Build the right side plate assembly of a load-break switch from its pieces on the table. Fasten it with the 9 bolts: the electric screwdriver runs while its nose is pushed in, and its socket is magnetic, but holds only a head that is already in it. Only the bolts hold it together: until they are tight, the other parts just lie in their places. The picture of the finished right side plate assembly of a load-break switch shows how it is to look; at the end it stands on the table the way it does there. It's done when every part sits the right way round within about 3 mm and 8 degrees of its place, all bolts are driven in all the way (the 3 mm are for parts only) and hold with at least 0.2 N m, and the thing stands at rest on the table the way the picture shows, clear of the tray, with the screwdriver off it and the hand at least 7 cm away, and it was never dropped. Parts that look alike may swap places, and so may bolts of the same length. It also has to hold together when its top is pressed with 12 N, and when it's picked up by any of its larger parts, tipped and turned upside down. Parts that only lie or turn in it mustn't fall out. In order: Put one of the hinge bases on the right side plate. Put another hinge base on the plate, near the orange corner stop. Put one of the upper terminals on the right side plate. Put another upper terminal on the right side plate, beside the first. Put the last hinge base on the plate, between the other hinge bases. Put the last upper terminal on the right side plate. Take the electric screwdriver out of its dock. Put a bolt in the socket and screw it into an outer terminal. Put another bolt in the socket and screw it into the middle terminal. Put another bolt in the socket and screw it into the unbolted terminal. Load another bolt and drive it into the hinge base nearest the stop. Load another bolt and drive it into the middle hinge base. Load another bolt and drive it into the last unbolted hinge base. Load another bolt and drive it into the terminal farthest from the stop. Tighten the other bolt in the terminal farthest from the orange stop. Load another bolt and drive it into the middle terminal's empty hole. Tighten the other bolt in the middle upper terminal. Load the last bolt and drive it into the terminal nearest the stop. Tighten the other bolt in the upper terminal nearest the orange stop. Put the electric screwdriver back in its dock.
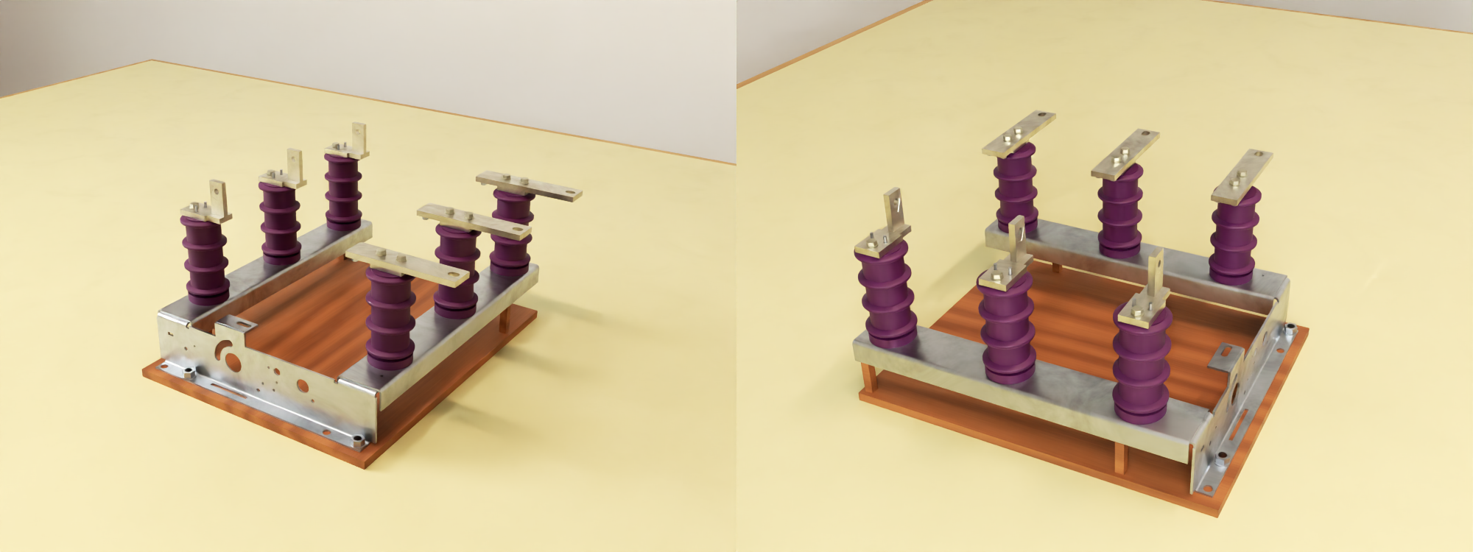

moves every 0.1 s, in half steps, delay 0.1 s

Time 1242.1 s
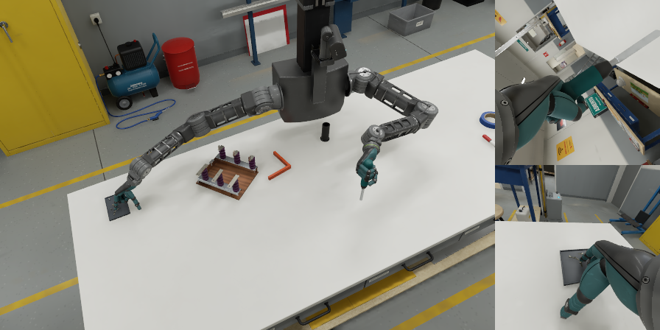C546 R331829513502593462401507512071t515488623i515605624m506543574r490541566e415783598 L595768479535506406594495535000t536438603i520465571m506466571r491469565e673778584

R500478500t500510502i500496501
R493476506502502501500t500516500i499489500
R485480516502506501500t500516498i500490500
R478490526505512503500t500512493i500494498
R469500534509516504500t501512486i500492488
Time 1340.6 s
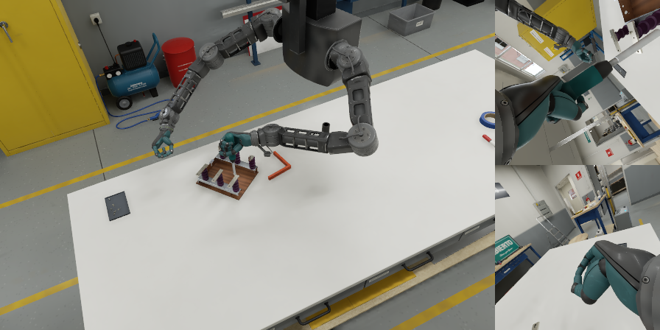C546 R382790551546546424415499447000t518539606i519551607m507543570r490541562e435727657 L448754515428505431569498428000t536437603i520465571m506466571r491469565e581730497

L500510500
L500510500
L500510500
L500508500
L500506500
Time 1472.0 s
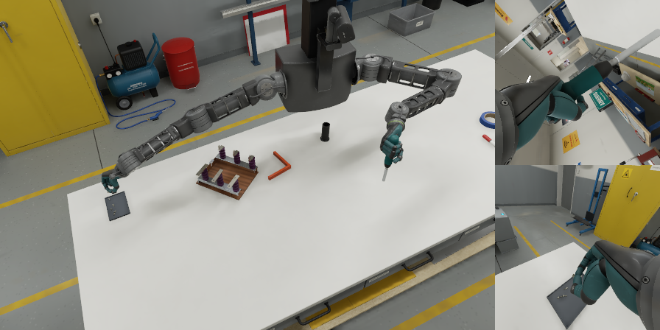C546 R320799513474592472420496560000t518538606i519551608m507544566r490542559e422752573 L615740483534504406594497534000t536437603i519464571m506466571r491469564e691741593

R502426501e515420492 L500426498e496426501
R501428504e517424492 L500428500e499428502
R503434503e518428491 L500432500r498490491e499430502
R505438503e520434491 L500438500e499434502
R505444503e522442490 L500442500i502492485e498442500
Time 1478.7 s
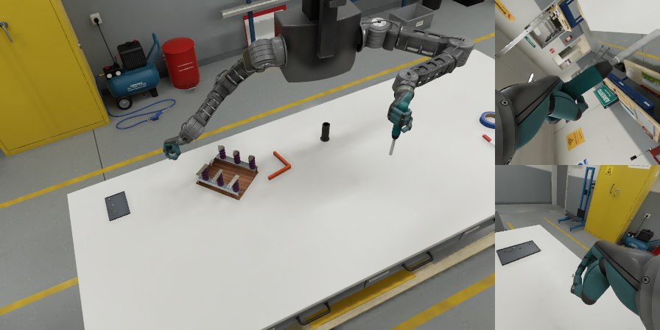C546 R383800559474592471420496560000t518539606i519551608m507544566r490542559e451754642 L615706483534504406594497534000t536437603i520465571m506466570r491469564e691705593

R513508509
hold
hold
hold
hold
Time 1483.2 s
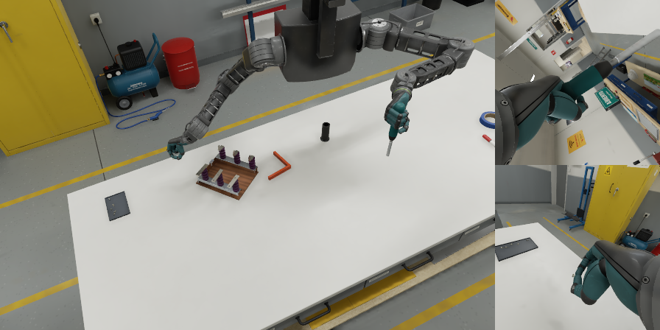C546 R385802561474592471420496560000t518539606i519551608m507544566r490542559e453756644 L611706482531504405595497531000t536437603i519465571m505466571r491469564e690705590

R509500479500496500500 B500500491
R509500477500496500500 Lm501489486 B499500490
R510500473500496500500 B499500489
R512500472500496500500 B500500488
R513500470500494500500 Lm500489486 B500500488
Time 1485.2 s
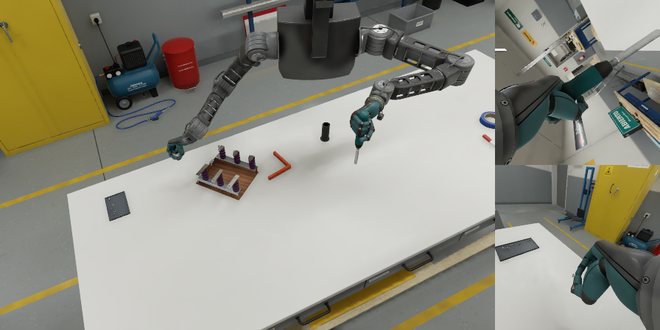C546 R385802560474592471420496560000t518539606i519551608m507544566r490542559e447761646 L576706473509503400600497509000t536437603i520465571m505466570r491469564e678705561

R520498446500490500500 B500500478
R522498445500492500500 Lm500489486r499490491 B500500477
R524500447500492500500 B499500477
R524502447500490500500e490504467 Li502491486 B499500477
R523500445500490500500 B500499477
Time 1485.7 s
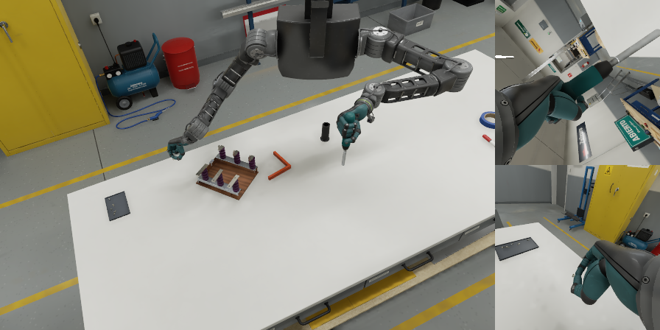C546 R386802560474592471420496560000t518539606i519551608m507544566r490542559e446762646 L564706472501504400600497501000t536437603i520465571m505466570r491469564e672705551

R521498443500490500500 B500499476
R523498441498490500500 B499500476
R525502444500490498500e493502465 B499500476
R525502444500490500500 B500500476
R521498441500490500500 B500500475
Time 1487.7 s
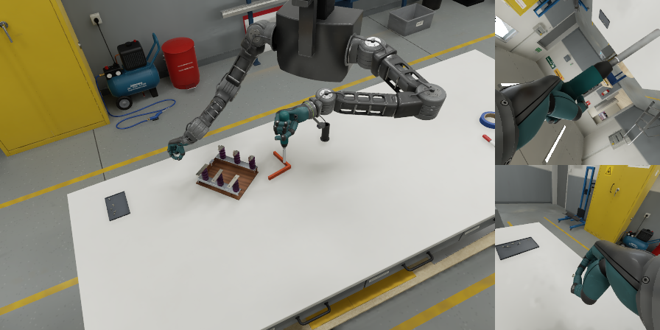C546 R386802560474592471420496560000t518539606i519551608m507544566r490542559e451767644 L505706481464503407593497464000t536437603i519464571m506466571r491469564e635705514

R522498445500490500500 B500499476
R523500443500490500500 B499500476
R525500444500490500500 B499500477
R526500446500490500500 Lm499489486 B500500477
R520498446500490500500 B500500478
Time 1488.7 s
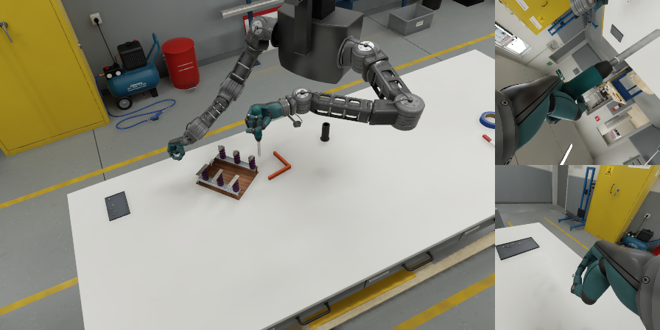C546 R386802560474592471420496559000t518539606i519551608m507544566r490542559e456765642 L480706492448504415585497448000t536437603i519464571m505466570r491469564e614705502

R520500454500492500500 Lm500489486 B500500480
R520500454500492500500 B500500481
R520498454500492500500 B499499481
R519498458500492500500 B499499482
R517500461500492500500 B500500482
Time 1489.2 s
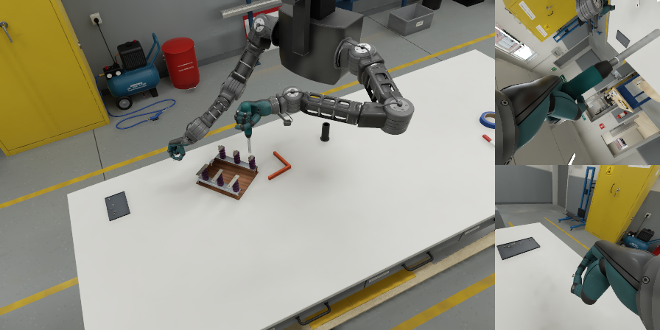C546 R386802560474592471420496559000t518539606i519551608m507544566r490542559e459763641 L470706498442503419581497442000t536437603i520464571m505466570r491469564e604705498

R515500459500492500500 B501500483
R517500459500494500500 Lr499490491 B500500484
R514498464500494500500 B499500485
R517502467500494498500 B500499485
R514498466500494500500 B500499485
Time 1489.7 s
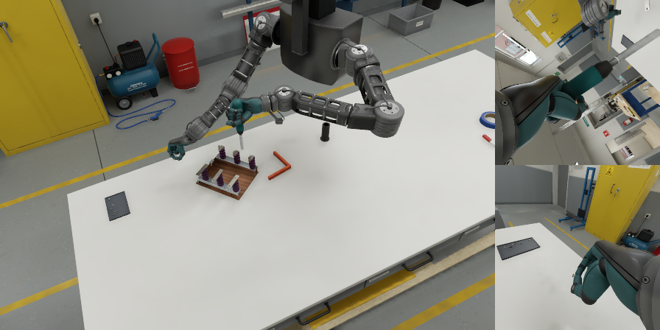C546 R387802560474592471419496559000t518539606i519551608m507544566r490542559e461762640 L462706504437504423577497437000t536437603i520464571m505466570r491469564e596705495

R510498467500494500500e498490482 Lm500489486 B500500486
R515502469 B500500487
R512500472500496500500 B500500488
R510498473500494500500 B500500489
R508500475 B500500490
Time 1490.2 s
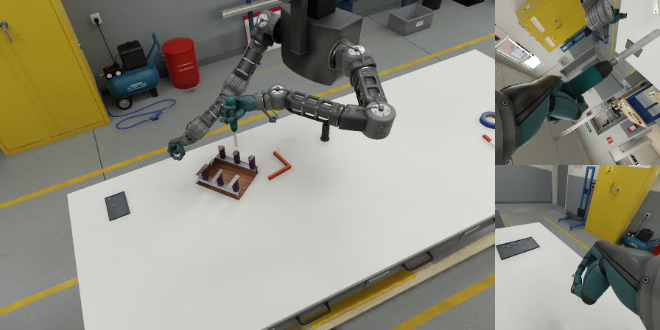C546 R386802560474592471420496559000t518539606i519551608m507544566r490542559e462759640 L456706509433504426574497433000t536437603i520464571m505466570r491469564e588705493

R511500477498496500500 B500500490
R509500477 B500500491
R508500482500496500500 B500500492
R508498482 B500500493
R506500484500498500500 B500500493
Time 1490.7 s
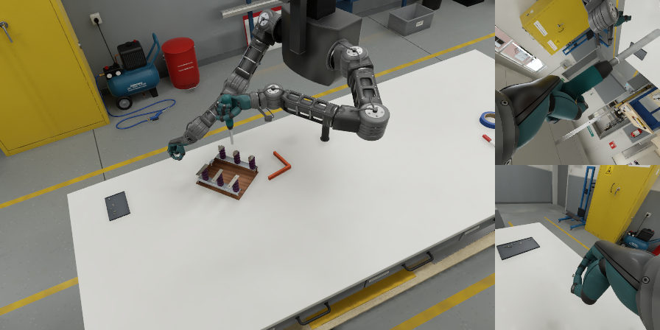C546 R386802560474592470419497559000t518539606i519551608m507544566r490542559e463758639 L451706513430504429571497430000t536437603i520464571m505466570r491469564e584705492

R505500486500498500500 B500500494
R503500489 Lr498490491 B500500495
R503498489500498500500 B500500496
R502498491 B500500497
R501500496 B500500498
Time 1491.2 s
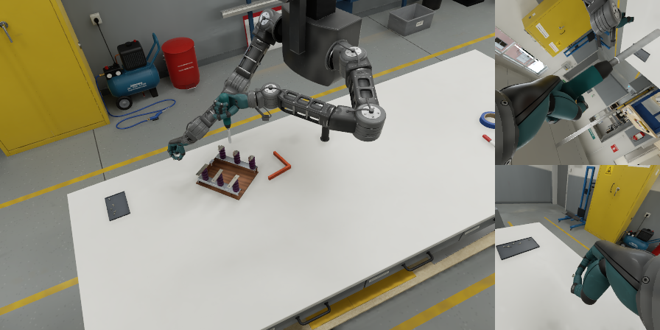C546 R386802560474592471420497559000t518539606i519551608m507544566r490542559e464757639 L449706515429504430570497428000t536437603i520465571m505466570r490469564e581705491

R501500498 Lr499490491 B500500498
R501500498500498500500
hold
Lr500490491
hold
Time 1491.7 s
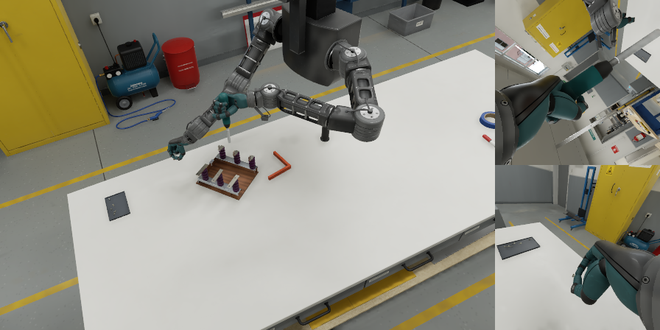C546 R386802560475592471419497559000t518539606i519551608m507544566r490542559e464757639 L448706515428504431569497428000t536437603i519465571m506466571r491469564e580705491

hold
hold
hold
hold
hold
hold
hold
hold
hold
hold
hold
Lr499490491
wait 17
Li501492485
hold
hold
hold
hold
hold
hold
hold
Lm501489487
hold
hold
hold
Lm500489486
hold
Li502491486
hold
hold
hold
Lm499489486
hold
hold
hold
hold
hold
hold
hold
hold
Lm500489486
hold
hold
hold
hold
hold
hold
R500500500498498500500 L496504499506498501500
R500500500498494499500 L489510499511496501500
R499500502495490497500 L483518498517492502500
R498498500491486498500 L477526497523488503500
R499500502489482499500 L470534495528486503500
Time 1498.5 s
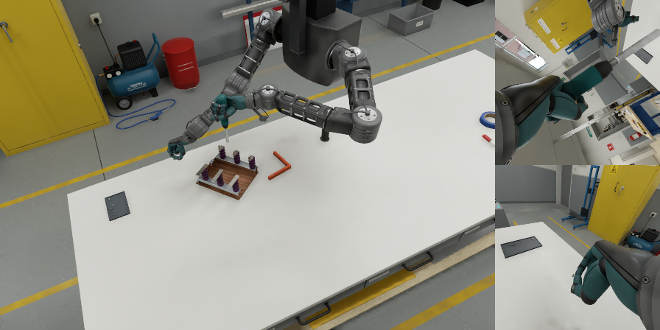C546 R387802560477592468417499556000t518539606i519551608m507544566r490542559e464758641 L446708515430508429572503430000t536437603i520464571m505466571r491469564e577708492

R499500502489480499500 L464538496530484505500
R499500502489480499500e488508542 L462544495532484504500i501492485
R499498502489478497500 L461546493534484504500
R499500502489478497500i501497499 L459548492534484504500
R499500502489480497500 L457552492532484506500
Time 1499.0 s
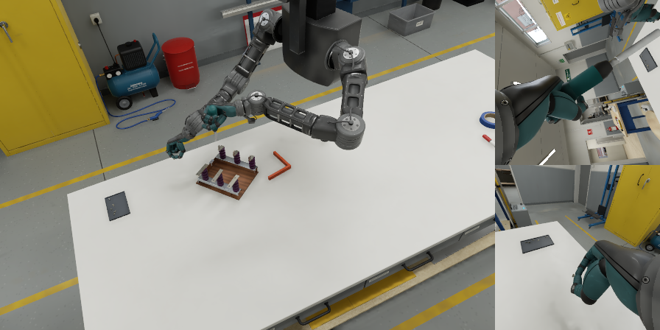C546 R386802560486588455408505539000t518539606i519551608m507544566r490542559e462761651 L437720513440526424580524445000t536437603i519465571m505466571r491469564e566718495

R499500502489480497500 L452558491532484506500m501490485e453540528
R497500503489478497500 L448562490532484504500
R497500503489478497500 L444564489532484504500
R498500500489480497500t501503498 L443570487530486505500
R499500502489480499500 L443572487526488504500m500489486
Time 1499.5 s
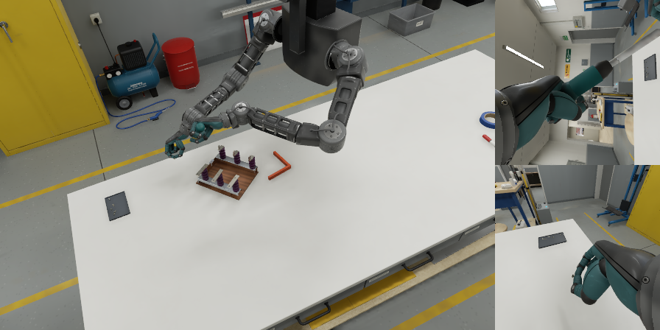C546 R387801560498583445403511520000t518539606i520550608m507544566r490542559e461762659 L424737511450546426585542469000t536437603i519465571m506466570r491469564e553730504

R498500500487480497500 L441576488523490503500e453530543
R497502503489480497500 L441576488519492503500
R498502500489478497500 L442572490515494502500
R498500500489478497500 L448564490511496501500
R498500500489480497500 L455554493507498502500e460506539
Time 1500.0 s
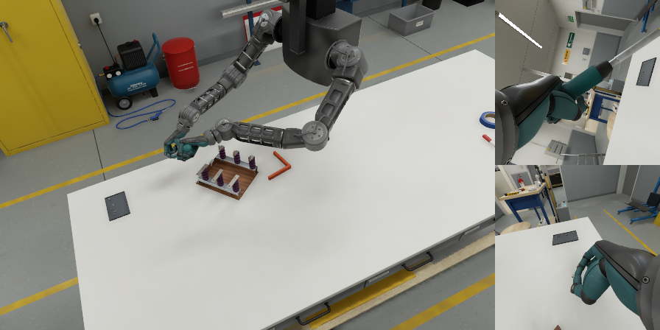C546 R387802560512577437401515499000t519539606i520550608m507544566r490542559e458762666 L408759507456559432586549486000t536437603i519465571m506466570r491469564e540739516

R498500500489480497500 L468538494504500501500i502491486r498490491
R498500500489480497500 L478520495
R496500501489480499500 L491506496502500500500
R496500501489480499500i500497498 Lm499489486r499490491
R498500500489478497500 L500498500
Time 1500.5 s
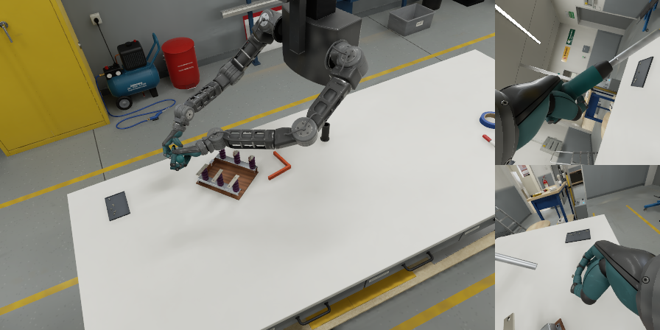C546 R387802560526570433404516479000t519539606i520550608m507544566r490542559e455759669 L401768506456560433586550489000t536437603i520465571m506466570r490469564e532740524

R498500500489478497500
R498500500489480497500 Lm500489486
R498500499489480497500 Lr500490491
R498500499489482497500
R498498499491486498500
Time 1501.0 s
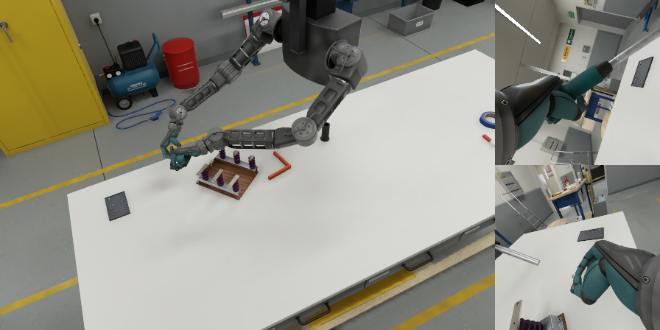C546 R387802561541562433410515459000t519539606i519550608m507544566r490542559e452756667 L401768506456560433586550489000t536437603i520465571m505466570r491469564e532740524

R500500500494490499500
R500500500496492499500
hold
L500498500502500501500
Rt500503499 L500498500
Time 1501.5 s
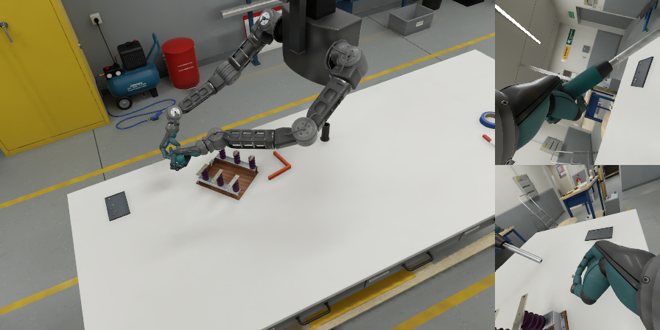C546 R387801560548558434414514450000t519539606i519550608m507544566r490542559e451755663 L401768506456560433586550489000t536437603i520465571m505466570r491469564e532740524

hold
hold
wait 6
Lm501489487
hold
hold
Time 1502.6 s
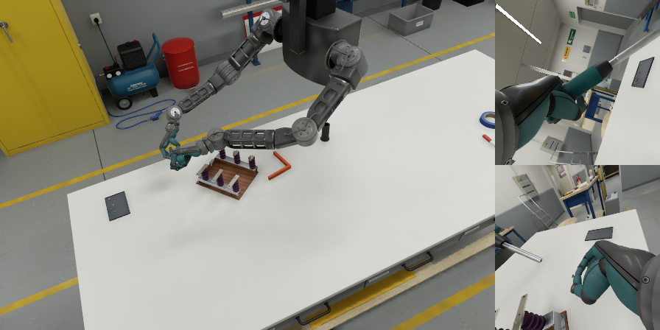C546 R387801560548558434414514450000t519539606i519550608m507544566r490542559e451755663 L401768506456560434586550489000t536437603i520464571m506466571r491469564e533740524

hold
Lm500489486
hold
hold
hold
hold
Lr499490491
Lm499489486
hold
hold
hold
hold
hold
Lm500489486
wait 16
Lm501489486
hold
hold
hold
Lm500489486
hold
hold
hold
hold
hold
Lm499489486
hold
hold
hold
Li501491486
hold
hold
hold
hold
hold
Lm500489485
hold
hold
hold
Lm501489486
hold
Li502491486
hold
hold
Lm500489486
hold
hold
hold
hold
hold
Ri501497497
Lm499489486
Rt500502499
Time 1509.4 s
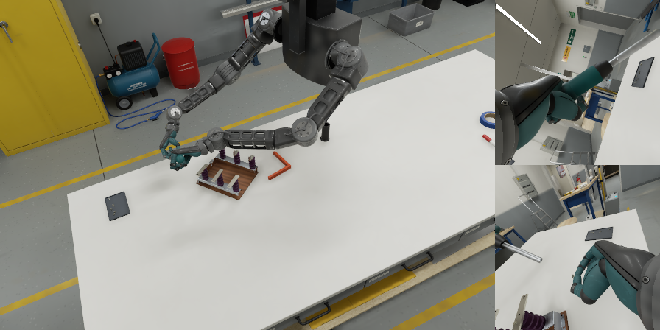C546 R387801560548558434414514450000t519539606i519551608m507544566r490542559e451755663 L401768506456560434586550489000t536437603i520464571m506466570r491469564e533740524

hold
hold
Lm500489486
hold
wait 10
L499500502500500500500
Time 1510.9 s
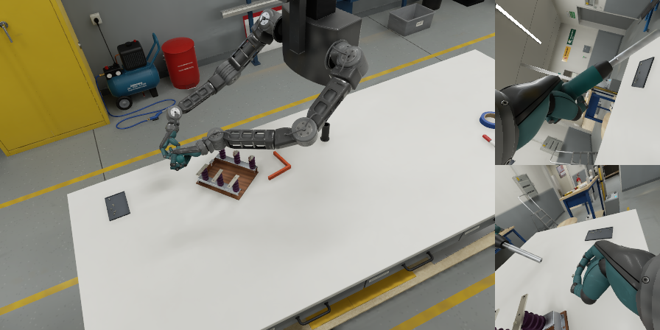C546 R387801560548558434414514450000t519539606i520551608m507544566r490542559e451755663 L401768506456560434586550489000t536437603i520465571m505466570r491469564e533740524

L496504507499502502500
L492510516499504504500
L489516523498506507500m501489486
L487520530498508507500
L485522532498508509500
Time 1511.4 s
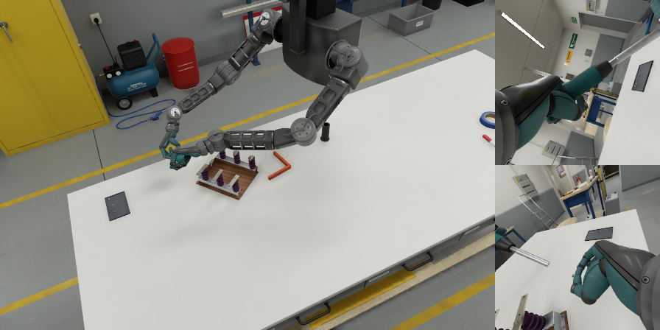C546 R387801560548558434414514450000t519539606i520551608m507544566r490542559e451755663 L399771510451557434583553484000t536437603i520465571m506466570r491469564e532742526

L486520528498506507500m500489486
L487518524499504504500
Ri500497498 L491510515501504504500
L496506507500502502500
L497504503
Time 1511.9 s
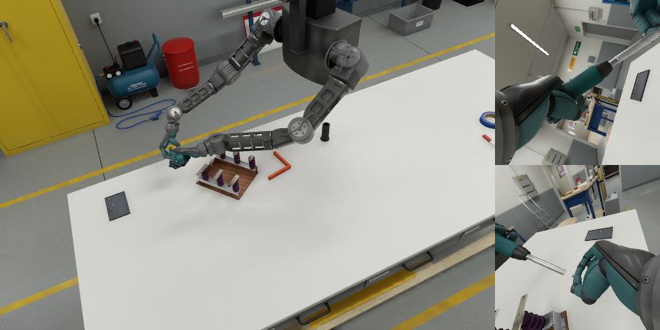C546 R387801560548558434414514450000t519539606i520551608m507544566r490542559e451755663 L396776516445552435579557479000t536437603i520465571m506466570r491469564e530745532

hold
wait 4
L500498500m499489486
hold
hold
hold
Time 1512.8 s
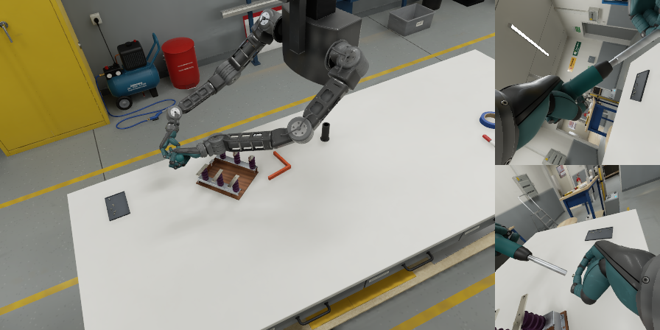C546 R387801560548558434414514450000t519539606i519551608m507544566r490542559e451755663 L395776516445552435579557479000t536437603i520465571m505466570r491469564e530745533

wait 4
Lm500489486
hold
hold
hold
Lr499489492
hold
hold
Rt500503499
Lm501489486r499490491
hold
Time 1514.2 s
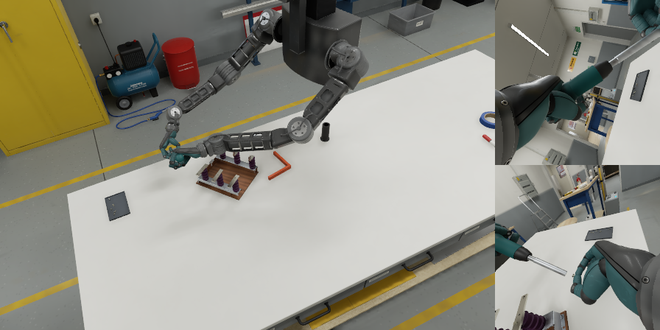C546 R387801560548558434414514450000t519539606i519551608m507544566r490542559e451755663 L395776516445552435579557479000t536437603i520464571m505466571r491468565e530745533

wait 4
Lm500489486
Li502492485r499490491
hold
hold
Lm499489487
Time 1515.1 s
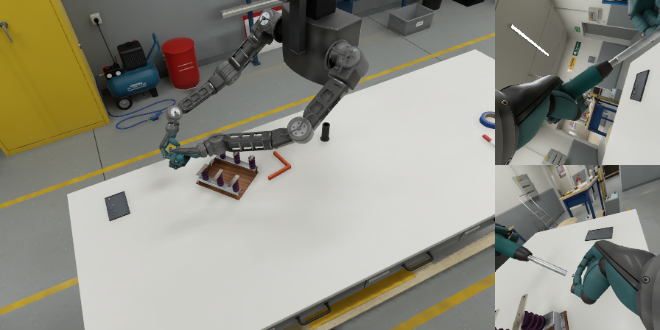C546 R387801560548558434414514450000t519539606i519551608m507544566r490542559e451755663 L395776516445552435579557479000t536437603i520465571m505466571r491469564e530745533

hold
hold
hold
Lm500489486
Rt500503498
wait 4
Ri500498499 Lr499490490
